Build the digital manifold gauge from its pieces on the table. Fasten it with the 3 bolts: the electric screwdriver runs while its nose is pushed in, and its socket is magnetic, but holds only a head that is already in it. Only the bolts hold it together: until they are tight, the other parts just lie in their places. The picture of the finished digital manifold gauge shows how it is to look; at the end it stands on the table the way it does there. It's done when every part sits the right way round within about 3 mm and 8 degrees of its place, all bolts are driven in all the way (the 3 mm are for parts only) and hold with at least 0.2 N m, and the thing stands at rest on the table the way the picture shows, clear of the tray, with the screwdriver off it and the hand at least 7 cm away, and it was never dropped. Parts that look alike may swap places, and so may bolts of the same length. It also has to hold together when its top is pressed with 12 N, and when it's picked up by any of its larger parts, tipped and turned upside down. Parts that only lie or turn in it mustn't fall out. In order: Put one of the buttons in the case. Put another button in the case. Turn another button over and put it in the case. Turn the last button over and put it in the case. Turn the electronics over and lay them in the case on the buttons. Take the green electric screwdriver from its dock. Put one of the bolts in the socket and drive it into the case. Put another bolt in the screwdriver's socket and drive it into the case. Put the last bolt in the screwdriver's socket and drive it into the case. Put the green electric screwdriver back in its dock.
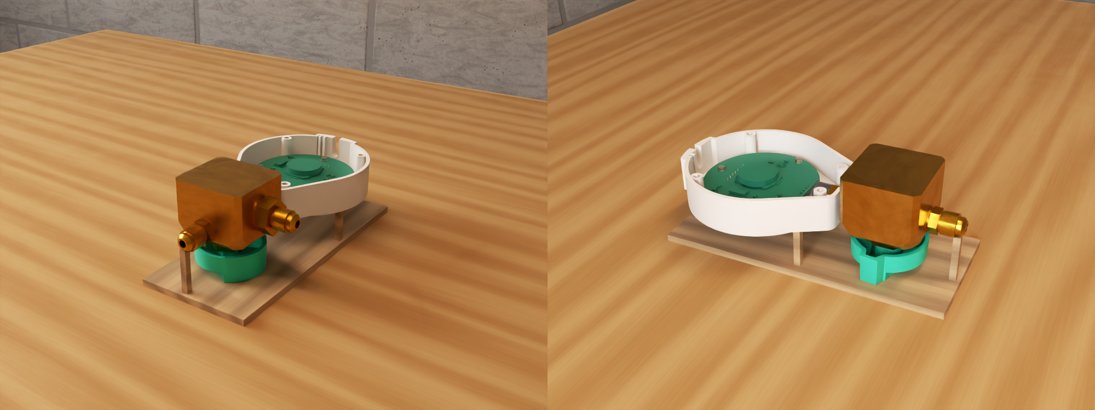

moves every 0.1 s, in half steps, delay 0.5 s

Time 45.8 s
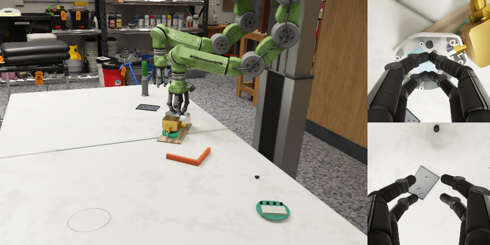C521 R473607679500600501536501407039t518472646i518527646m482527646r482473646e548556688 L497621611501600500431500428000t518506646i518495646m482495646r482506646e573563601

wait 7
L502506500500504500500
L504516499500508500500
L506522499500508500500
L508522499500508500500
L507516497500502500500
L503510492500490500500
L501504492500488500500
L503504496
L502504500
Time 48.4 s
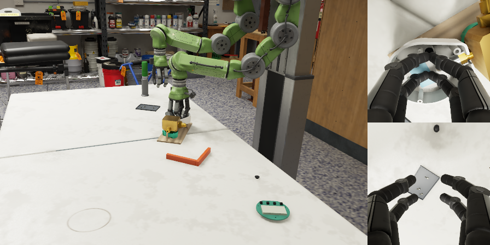C521 R473607679500600501536501407039t518472646i518527646m482527646r482473646e548556688 L498627610501600500431501428000t518505646i518495646m482495646r482506646e574565601

hold
L502496500
L500490500
L498480502
L497474504
L499470506
L499470504
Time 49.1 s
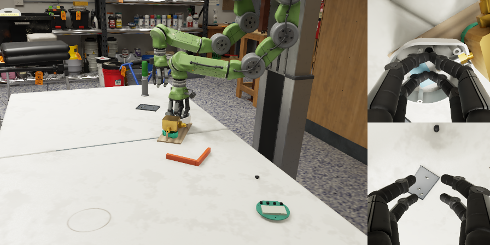C521 R473607679500600501536501407039t518472646i518527646m482527646r482473646e548556688 L498628610501600500431501428000t518506646i518495646m482495646r482506646e574565601

L500482502
hold
hold
hold
hold
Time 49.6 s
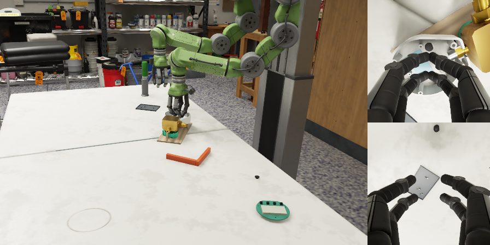C521 R473607679500600501536501407039t518472646i518527646m482527646r482473646e548556688 L497623611501600500431501428000t518506646i518495646m482495646r482506646e573564601

hold
hold
hold
hold
hold
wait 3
